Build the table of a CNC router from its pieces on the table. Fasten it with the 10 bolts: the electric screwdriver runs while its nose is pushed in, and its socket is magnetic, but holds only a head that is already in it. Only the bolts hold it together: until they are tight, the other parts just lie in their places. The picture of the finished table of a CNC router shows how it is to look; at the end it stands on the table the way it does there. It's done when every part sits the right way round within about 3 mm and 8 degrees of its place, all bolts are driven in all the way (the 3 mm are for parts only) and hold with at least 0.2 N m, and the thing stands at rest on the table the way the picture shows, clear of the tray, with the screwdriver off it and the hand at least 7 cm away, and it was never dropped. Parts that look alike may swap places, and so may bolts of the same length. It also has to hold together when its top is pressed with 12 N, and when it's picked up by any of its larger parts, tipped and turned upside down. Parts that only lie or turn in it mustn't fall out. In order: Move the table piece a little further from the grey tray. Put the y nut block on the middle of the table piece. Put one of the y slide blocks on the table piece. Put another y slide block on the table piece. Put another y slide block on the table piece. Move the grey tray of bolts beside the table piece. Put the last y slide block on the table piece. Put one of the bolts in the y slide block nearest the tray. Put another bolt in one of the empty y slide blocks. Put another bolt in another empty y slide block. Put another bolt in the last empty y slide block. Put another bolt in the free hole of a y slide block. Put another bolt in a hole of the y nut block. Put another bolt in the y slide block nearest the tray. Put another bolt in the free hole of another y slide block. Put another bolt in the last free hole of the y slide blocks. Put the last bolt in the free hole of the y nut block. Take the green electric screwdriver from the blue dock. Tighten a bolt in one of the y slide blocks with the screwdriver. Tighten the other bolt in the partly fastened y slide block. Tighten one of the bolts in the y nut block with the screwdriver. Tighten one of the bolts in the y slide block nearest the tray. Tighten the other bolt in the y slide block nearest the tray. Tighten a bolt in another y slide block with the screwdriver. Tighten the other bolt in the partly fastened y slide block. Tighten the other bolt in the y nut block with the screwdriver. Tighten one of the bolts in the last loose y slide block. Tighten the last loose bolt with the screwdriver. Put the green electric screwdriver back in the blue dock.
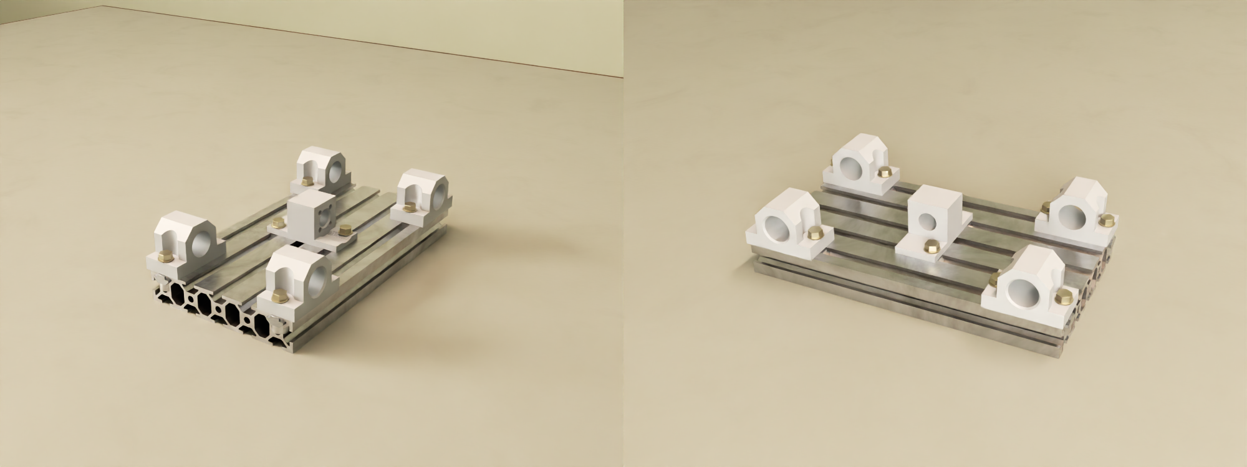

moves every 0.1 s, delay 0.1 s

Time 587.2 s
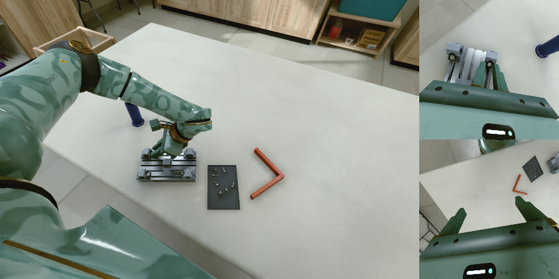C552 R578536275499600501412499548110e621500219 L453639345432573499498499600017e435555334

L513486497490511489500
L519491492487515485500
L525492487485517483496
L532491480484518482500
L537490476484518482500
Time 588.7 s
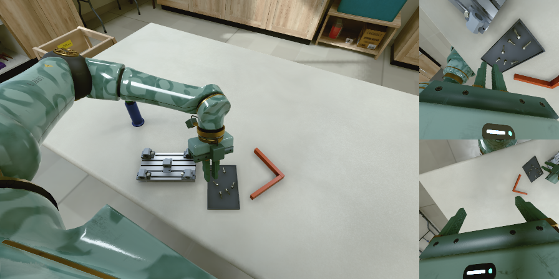C552 R578536275499600501412499548110e621500219 L502633317503590457591515539013e431558333

L513509489487514485500
L508512492490511488500
L504515496495506493500
L502514498
L500508499500500500500
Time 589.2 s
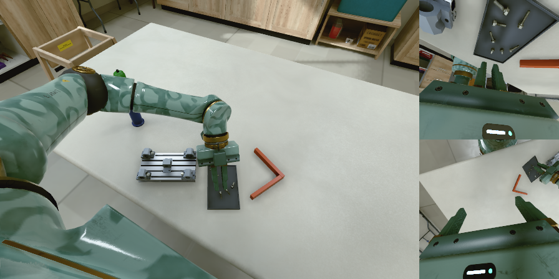C552 R578536275499600501412499548110e621500219 L508639313511580441598499518013e436566331

hold
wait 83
L500500500
L500503500
L500508499
L500512499500501500500
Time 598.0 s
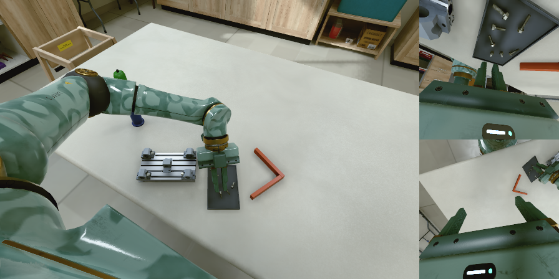C552 R578536275499600501412499548110e621500219 L508641313511580441598500518013e437567330

L500513499
L500512500
L500510499
L500505498
L500501499
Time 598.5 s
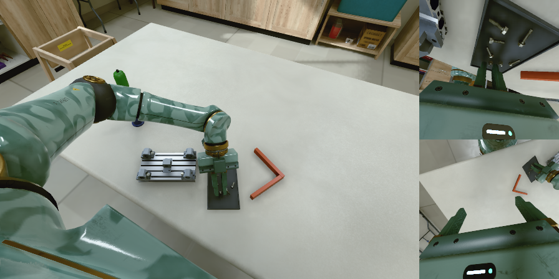C552 R578536275499600501412499548110e621500219 L508647313510580441599500517013e439571329

hold
L500500500500500500487
hold
hold
hold
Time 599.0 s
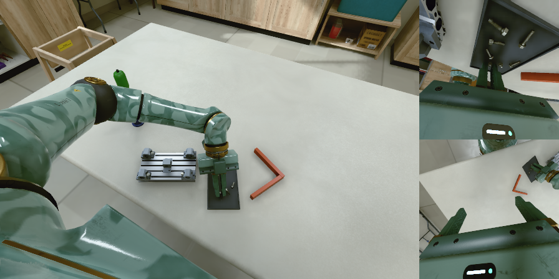C552 R578536275499600501412499548110e621500219 L508648313510580441599500517008e439571329

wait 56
L500497500
L500490500
L500483501501499501500
L499482502504495505500
L498485504508490510500
L496489508512486515500
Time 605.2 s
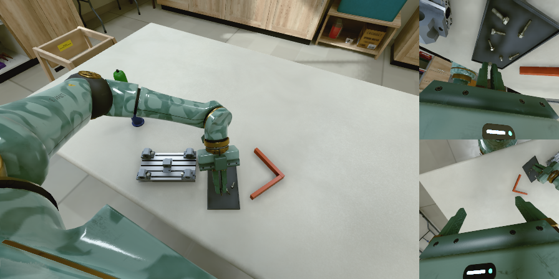C552 R578536275499600501412499548110e621500219 L508642313510582443598502520008e437568330

L494491514515483517500
L491491520515482518500
L488491525515482518500e507480507
L486491526516482518500
L486492524516482518500
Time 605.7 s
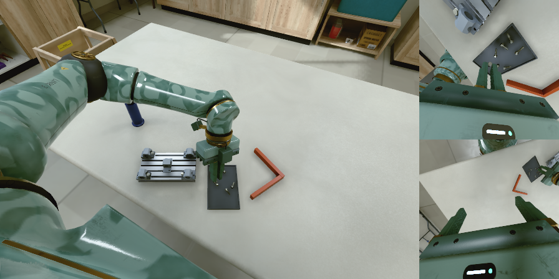C552 R578536275499600501412499548110e621500219 L504637322496594467582522553008e438559334

L487494523515482519500
L488495524515482519500
L488497523516482518500
L487499521516482518500
L486500520516482519500
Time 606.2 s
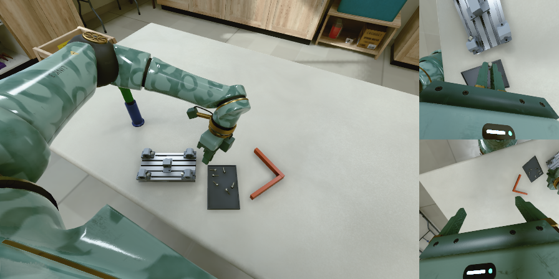C552 R578537275499600501412499548110e621500219 L496634335470595488549526583008e446552336

L487500520516482519500
L488500517515483518500
L489501513515483518500
L491503509514484517500
L494506506512487514500
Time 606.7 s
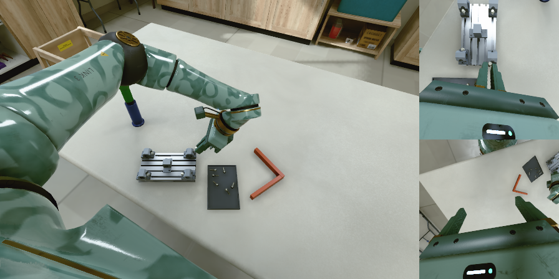C552 R578537275500600501412499548110e621500219 L489634345441581498511510599008e461552335

L497511503507493507500
L499514500502498502500
hold
L500502499
hold
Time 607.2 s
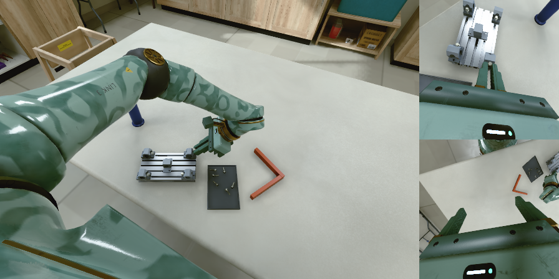C552 R578537275500600501412499548110e621500219 L487639346431572499498500600008e469557332

hold
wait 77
L500501500
L500502499
L500503498499500500500
L500503498
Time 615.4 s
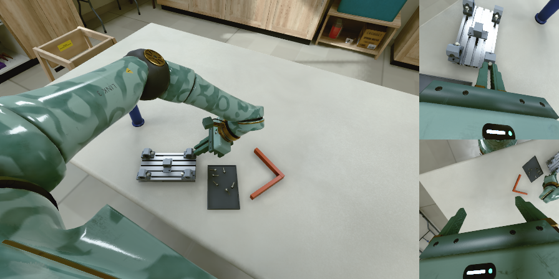C552 R578537275499600501412499548110e621500219 L487639346431572499498500600008e469557332

L500502498
L500502499
hold
hold
L500500500
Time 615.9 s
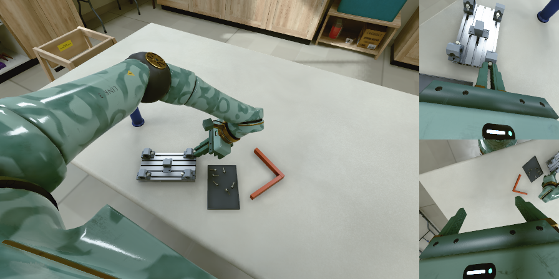C552 R578537275499600501412499548110e621500219 L487641346431572498498501600008e469558331

hold
L500501499
hold
L500501500
L499502500
L499503499
L500502500
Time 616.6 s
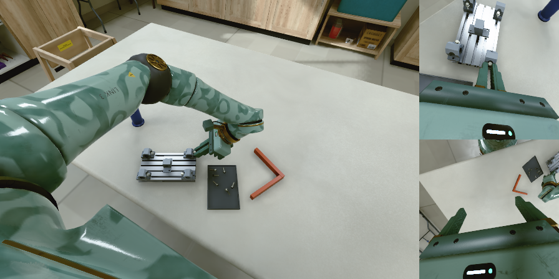C552 R578537275499600501412499548110e621500219 L487641346431572498498501600008e469559331

L501501500
hold
hold
hold
hold
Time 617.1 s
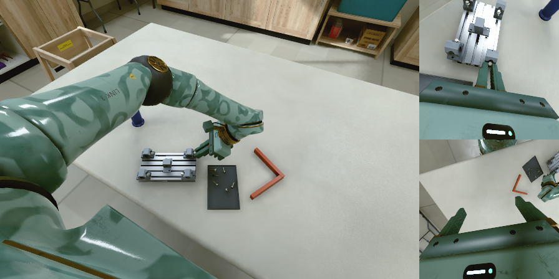C552 R578537275499600501412499548110e621500219 L487642346431572498498501600008e470560331

hold
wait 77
L500500500500500500514
L500500500500500500509
hold
hold
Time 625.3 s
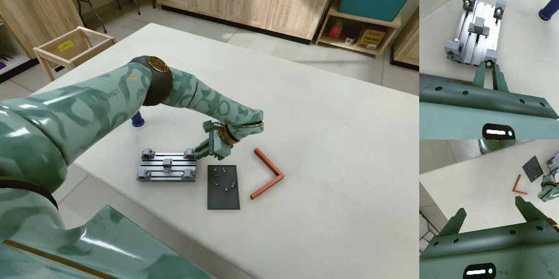C552 R578537275499600501412499548110e621500219 L487642346431572498498501600017e470560331

hold
hold
hold
hold
hold
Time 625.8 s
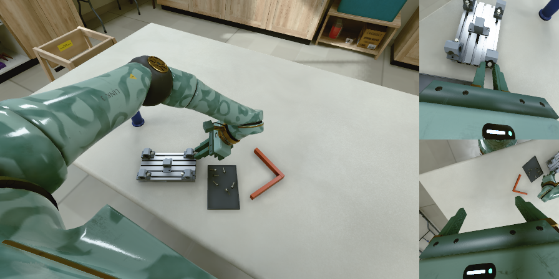C552 R578537275499600501412499548110e621500219 L487642346431572498498501600017e470560331

hold
hold
hold
hold
hold
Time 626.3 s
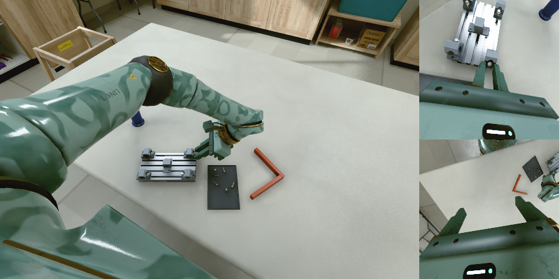C552 R578537275499600501412499548110e621500219 L487642346431572498498501600017e470560331

hold
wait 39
L502494499
L505487499
L506484498497501495500
L507486497491503489500
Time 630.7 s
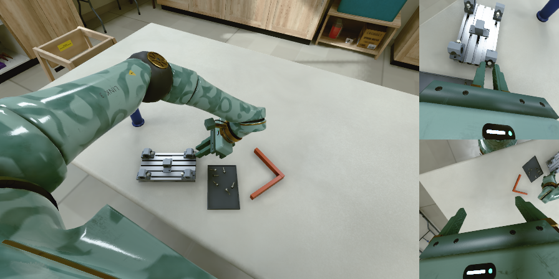C552 R578537275499600501412499548110e621500219 L489638345433574497499503600017e469557332

L506491498487505484500
L506495497484506480500
L507497496483505477500
L507497495483502476496
L507496494484500476500
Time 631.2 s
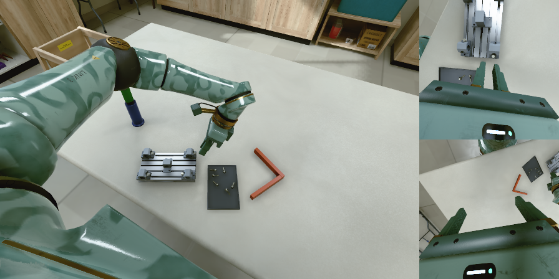C552 R578537275499600501412499548110e621500219 L493635344460590481512525596015e455554335

L508494494484500475500
L508494494485497475500
L509493494486494474500
L510492494487492474500
L510492494487491475500
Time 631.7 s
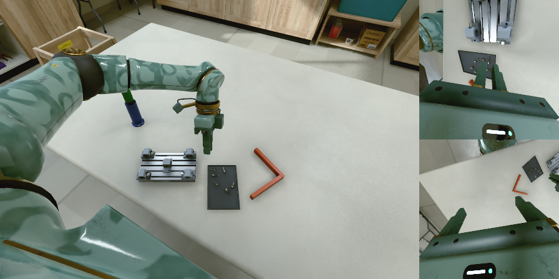C552 R578537275499600501412499548110e621500219 L498632341506590456524541588013e435559333

L510491494487488476500
L510491494488485477500
L510490494489484478500
L510489495489482478500
L509489495489480479500
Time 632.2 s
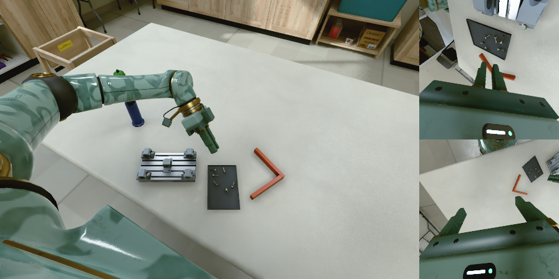C552 R578536275499600501412499548110e621500219 L504627338558563449521549584013e418568324

L509490496489479481500
L509491497490477484500
L508492499490476486500
L508493500490474487500
L507494500490473489500
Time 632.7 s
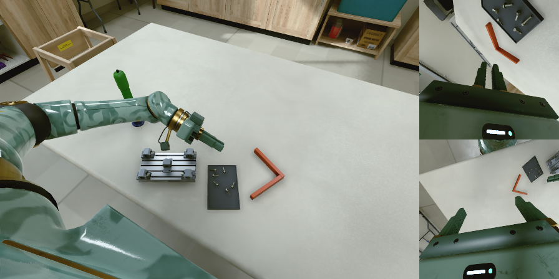C552 R578537275499600501412499548110e621500219 L509622337588536469504559581013e408574315

L506496500490472491500
L505498500491472494500
L504501500491472497500
L503503500491471500500
L503504500491471502500
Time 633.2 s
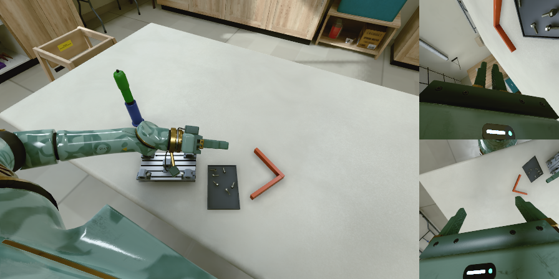C552 R578537275499600501412499548110e621500219 L512621338596524514473572564013e399580302

L503505500491472504500
L502507500491472507500
L500509500491474511500
L499511498491475514500
L500512497491477516500
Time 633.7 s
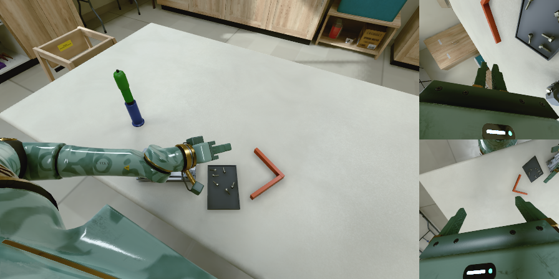C552 R578537275500600501412499548110e621500219 L512625338570544556435571525013e403586300

L499513496490479518500
L499513495490481521500
L498513495491483524500
L498512494491487526500
L498512494490491527500
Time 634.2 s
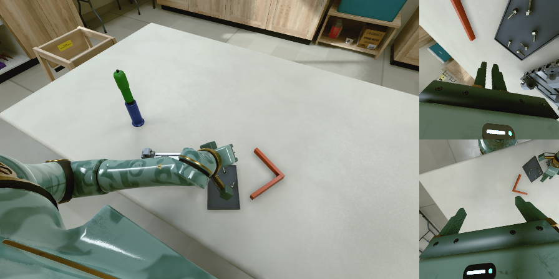C552 R578537275500600501412499548110e621500219 L511631336531572562411545492013e420599297

L498511494490494527500e554519488
L499512494492497525500
L499513494494499521500
L500514495495500514500
L501515497
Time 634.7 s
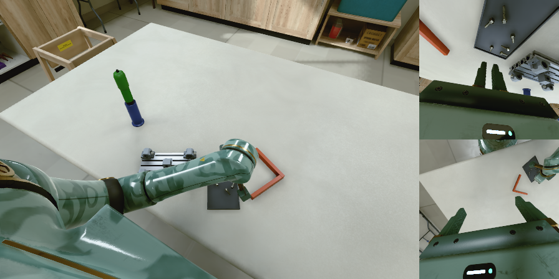C552 R578536275499600501412499548110e621500219 L510638333491586550402500483013e447608291

L501511499
hold
hold
hold
hold
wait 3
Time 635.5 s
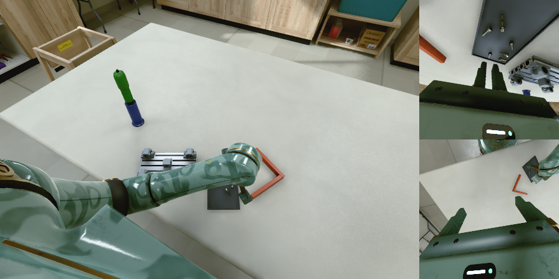C552 R578536275499600501412499548110e621500219 L510641333490586550402499483013e447608291

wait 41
L500500500
L500506500
L500513501501501500500e494496508
L500516502501502500500
L500515502
L500510500
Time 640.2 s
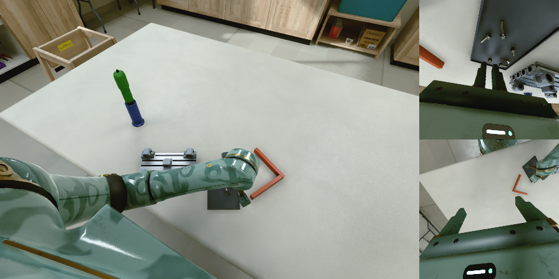C552 R578536275499600501412499548110e621500219 L510647333491586551401499484013e445607294

L499503500
hold
hold
L500500499500500500487
hold
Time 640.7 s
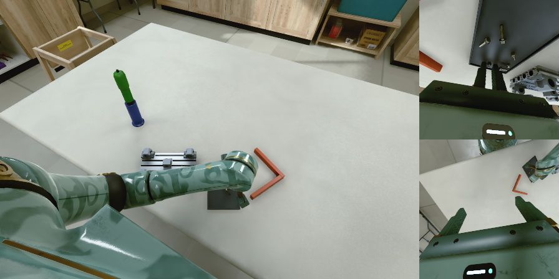C552 R578536275499600501412499548110e621500219 L510648333491586551401499484008e445607294

hold
L500500500
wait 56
L500498500
L499492501
L499484501499499499500
L498481499496496496500
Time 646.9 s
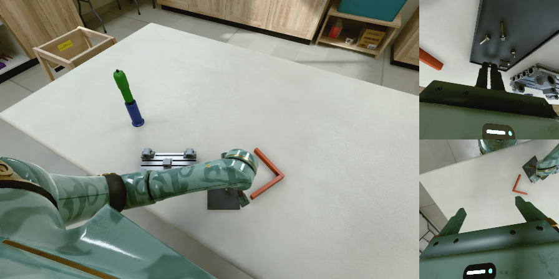C552 R578536275499600501412499548110e621500219 L510645334492586550401500484008e445607293

L497481498493491491500
L490484496490487487500e493504490
L480487495487484485500
L467486494486484485500
L459484494487485486500e468502482
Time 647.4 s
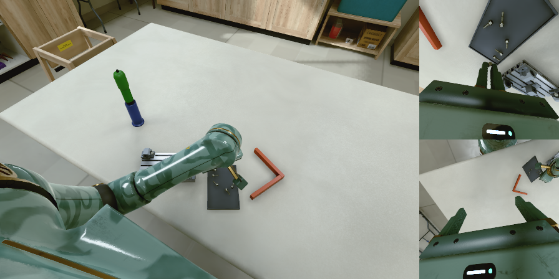C552 R578536275499600501412499548110e621500219 L504637331503594534409516462008e441609288

L457484493488486487500
L457486493488486487500
L455488495487484485500
L455490496486484485500
L455492495485483484500
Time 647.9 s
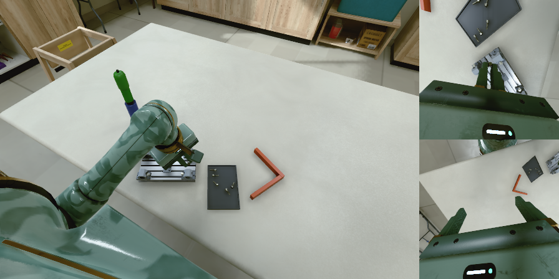C552 R578537275499600501412499548110e621500219 L481629328523596515430527434008e422608278

L457496495485483483500e469491470
L459502496485483483500
L460507496485482483500e488496467
L460511496486483484500
L459513496486484484500
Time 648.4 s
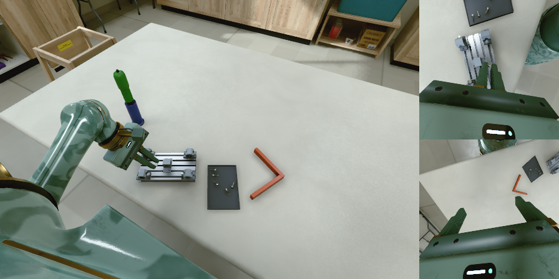C552 R578536275499600501412499548110e621500219 L456629325554584501469521407008e407603258

L467511496486484484500e496496482
L475509497486483484500
L483509497487485486500
L489510497490488489500
L495513498494493493500e508505496
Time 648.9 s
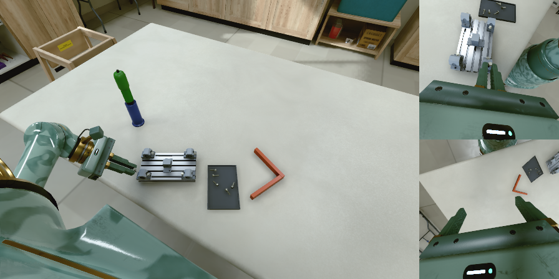C552 R578537275499600501412499548110e621500219 L444634323574567501498504400008e405602251

L499514499
L500509500
hold
hold
hold
hold
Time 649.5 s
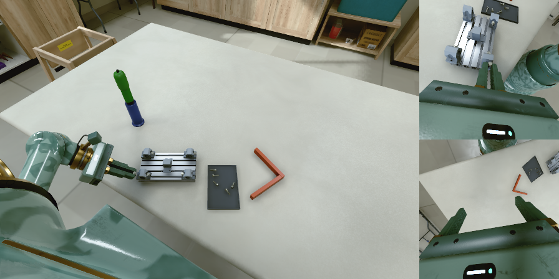C552 R578537275499600501412499548110e621500219 L443638323577564502502501400008e408603250

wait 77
L500500500
L501502501498500500500
L502503501497500501500
L501503502497500501500
L501503502497500500500
L501503501498500500500
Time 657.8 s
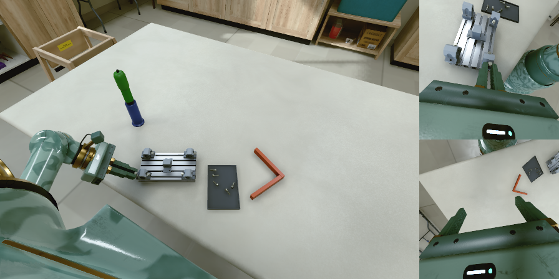C552 R578537275499600501412499548110e621500219 L443640323576565500502497400008e407603252

L500502500
L500502500
L500503500
L500500500
hold
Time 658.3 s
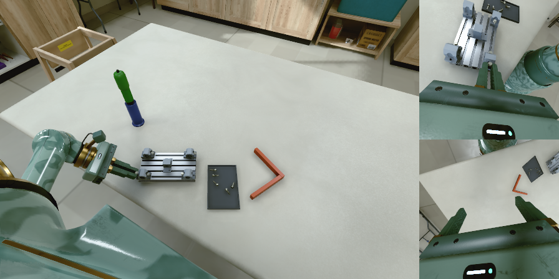C552 R578537275499600501412499548110e621500220 L444640324577564499502495400008e407603254

hold
L500500499
hold
hold
hold
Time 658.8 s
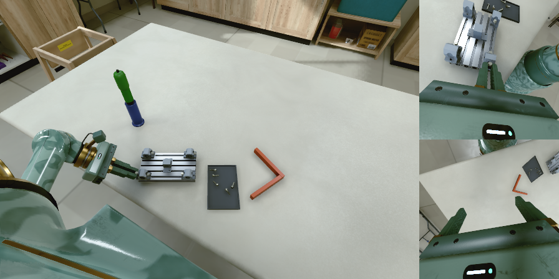C552 R578537275499600501412499548110e621500219 L444640324576565499502495400008e407603253

hold
hold
hold
hold
hold
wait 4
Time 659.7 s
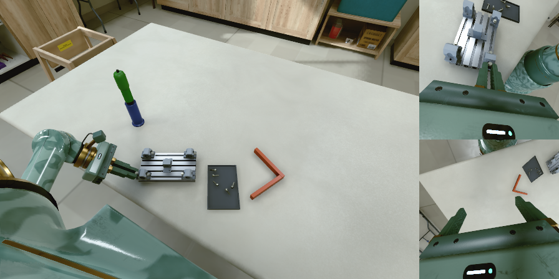C552 R578537275499600501412499548110e621500219 L444640324576564499502495400008e407603253

hold
hold
hold
hold
hold
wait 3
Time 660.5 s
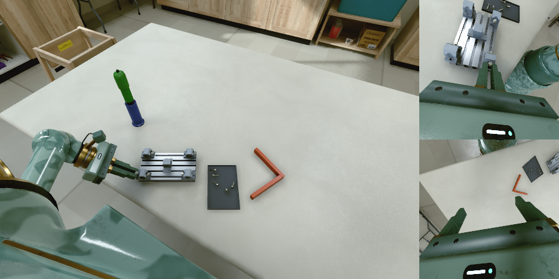C552 R578537275499600501412499548110e621500219 L444640324576564499502495400008e407603253

hold
hold
hold
hold
hold
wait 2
